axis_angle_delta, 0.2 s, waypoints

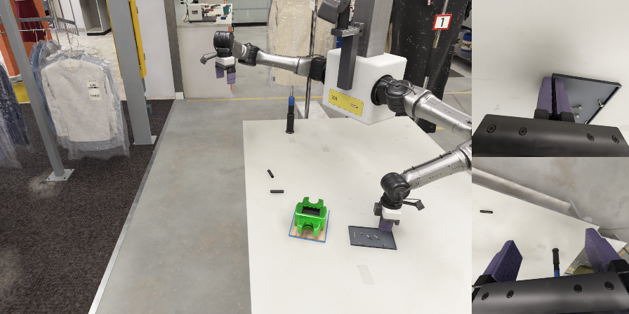R 520 -342 366, 0 0 -100, 0 -100 0, 94. L 360 504 15, 2 0 -100, 65 76 2, 3. Base. Camera 1278 1079 878, -42 -75 -50, -86 50 -3

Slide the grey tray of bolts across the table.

right position: -0.2 -0.1 -0.1; rotation: -0.52 0.85 0.07 0.1
left position: -2.8 -0.6 -0.4; rotation: 0.00 0.92 -0.38 0.9; gripper: 0.0
base: 0.0 0.0 0.0
